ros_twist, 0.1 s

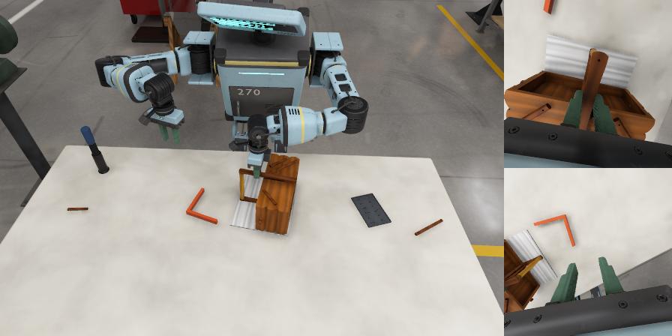R 401 -309 1053, 0 0 -100, -34 -94 0, 35. L 441 0 936, 0 0 -100, -98 17 0, 19. Base. Camera 1284 26 1823, -70 -4 -71, -5 100 0

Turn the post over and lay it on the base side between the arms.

right_twist: {linear: {x: 0.000, y: 0.000, z: 0.000}, angular: {x: 0.00, y: 0.00, z: 0.00}}
right_gripper: {position: 0.035}
left_twist: {linear: {x: 0.008, y: -0.006, z: -0.025}, angular: {x: 0.00, y: 0.00, z: 0.00}}
left_gripper: {position: 0.015}
cmd_vel: {linear: {x: 0.000, y: 0.000}, angular: {z: 0.00}}
